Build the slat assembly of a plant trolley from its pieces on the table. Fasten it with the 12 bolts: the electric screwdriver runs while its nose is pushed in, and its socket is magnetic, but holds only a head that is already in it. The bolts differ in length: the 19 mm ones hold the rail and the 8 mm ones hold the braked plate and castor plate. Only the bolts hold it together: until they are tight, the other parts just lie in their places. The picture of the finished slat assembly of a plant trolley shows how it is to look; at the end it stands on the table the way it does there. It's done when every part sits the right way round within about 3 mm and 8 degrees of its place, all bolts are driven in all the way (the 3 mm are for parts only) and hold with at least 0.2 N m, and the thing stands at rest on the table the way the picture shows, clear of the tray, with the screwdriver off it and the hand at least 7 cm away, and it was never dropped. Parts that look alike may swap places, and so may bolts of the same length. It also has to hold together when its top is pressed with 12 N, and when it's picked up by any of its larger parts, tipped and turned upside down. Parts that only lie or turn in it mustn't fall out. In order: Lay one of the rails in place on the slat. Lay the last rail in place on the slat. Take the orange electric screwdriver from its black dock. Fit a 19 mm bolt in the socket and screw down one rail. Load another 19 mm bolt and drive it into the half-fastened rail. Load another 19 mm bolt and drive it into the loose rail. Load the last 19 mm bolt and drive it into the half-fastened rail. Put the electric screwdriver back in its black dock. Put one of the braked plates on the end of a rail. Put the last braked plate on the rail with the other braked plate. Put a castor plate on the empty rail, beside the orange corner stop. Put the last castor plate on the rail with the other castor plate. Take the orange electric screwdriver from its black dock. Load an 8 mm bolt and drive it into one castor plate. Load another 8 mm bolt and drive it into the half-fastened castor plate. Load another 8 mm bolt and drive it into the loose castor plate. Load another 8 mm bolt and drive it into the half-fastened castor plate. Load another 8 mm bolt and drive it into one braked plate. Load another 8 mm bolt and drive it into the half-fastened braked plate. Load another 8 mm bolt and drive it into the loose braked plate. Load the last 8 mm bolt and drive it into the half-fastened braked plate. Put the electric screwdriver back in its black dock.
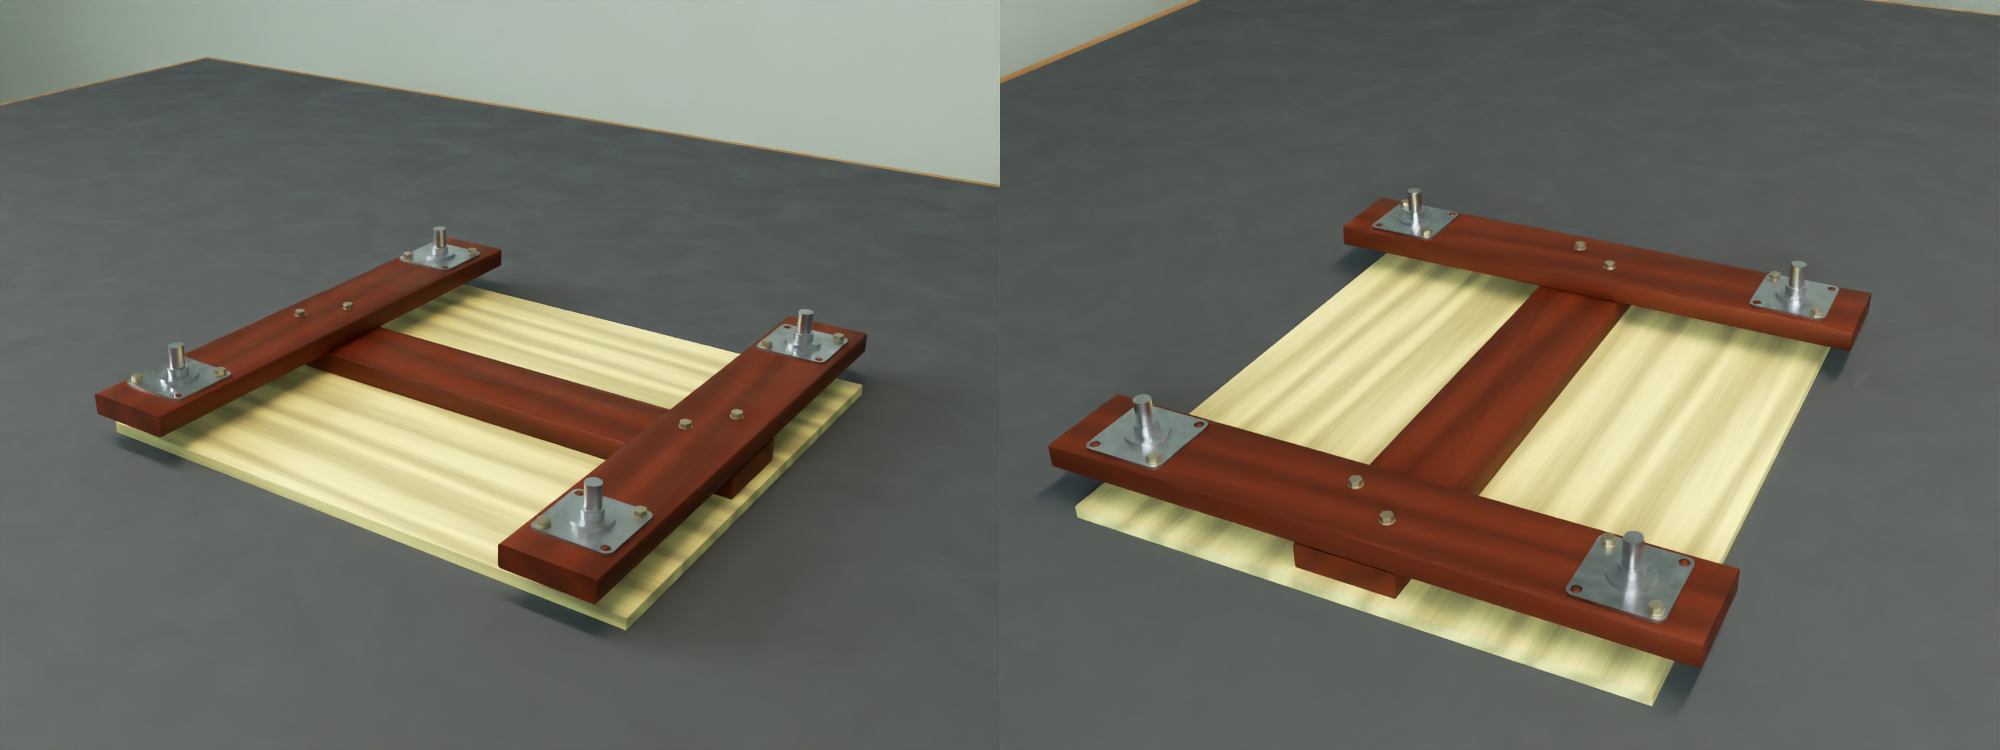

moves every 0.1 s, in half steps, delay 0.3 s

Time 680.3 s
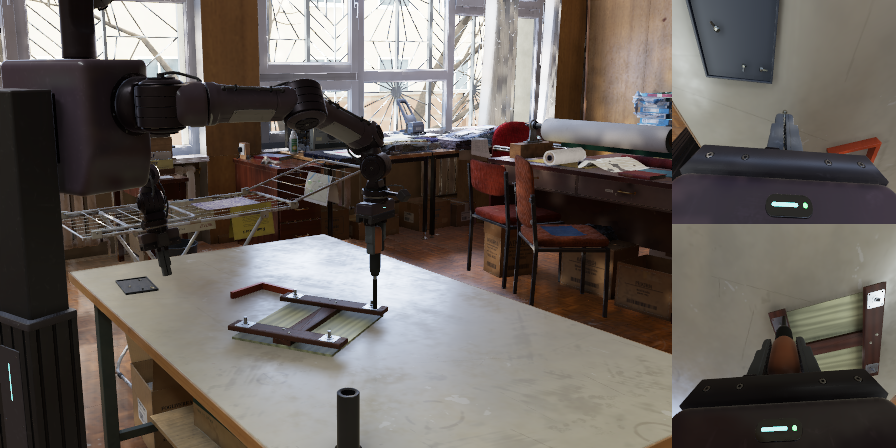C512 R524614708500600500442500419034e480518652 L377646770520597487589488543002e304540754

L550492470517582476500
R500506497 L548492468519582474500
L548490468520582473500
R499508498 L550490470521582475500e540486508
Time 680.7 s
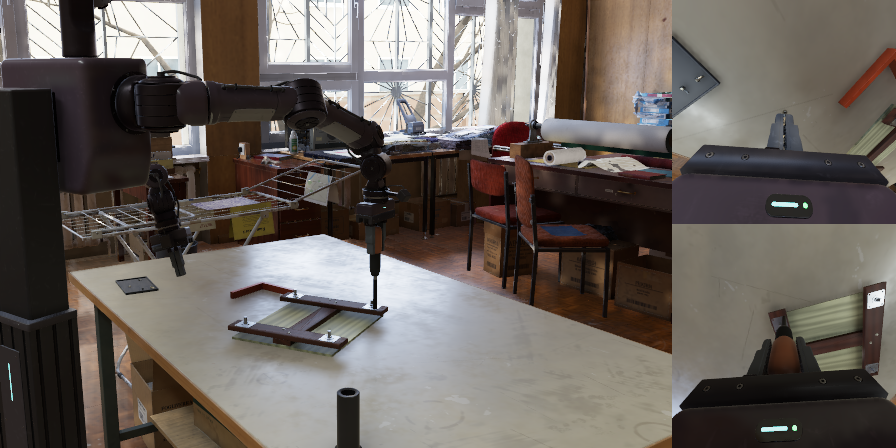C512 R524614708500600500442500419034e480517652 L388645763526595482593470479002e310538756

L551490468523580474500
R498506497 L551490468524580471500
L550490467524580471500
L548490468526578471500
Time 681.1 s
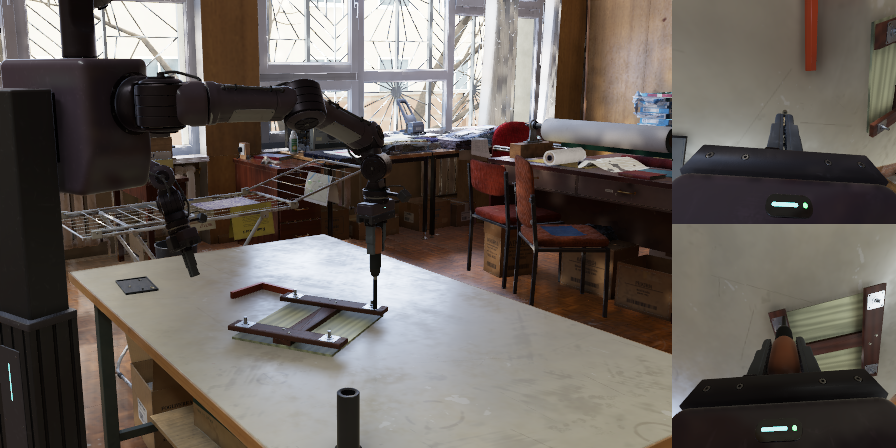C512 R524614708500600500443500418034e480518652 L398643757531593479561463429002e316536757

L548492468528578470500
L547490469525574470500
L545486470524564471500
R499508498 L539482475521550478500
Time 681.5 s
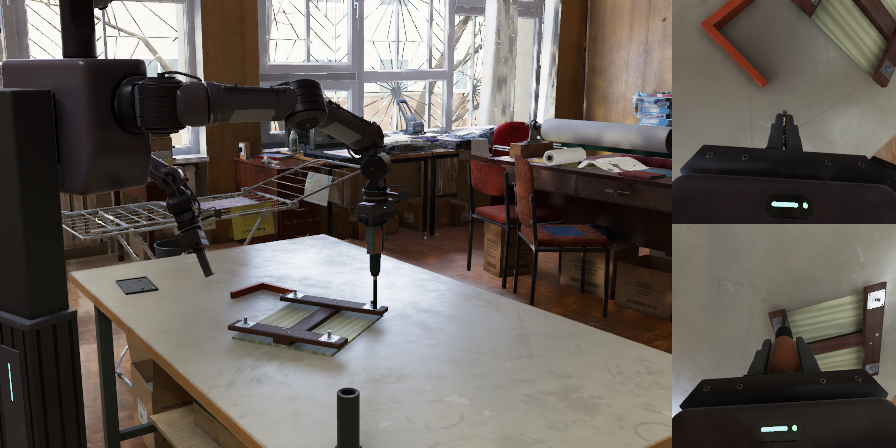C512 R524614708500600500442500419034e480518652 L410641750537589475500473404002e324533758

L531480478512534486500
L523482484507518493500
L512488489
L505492494
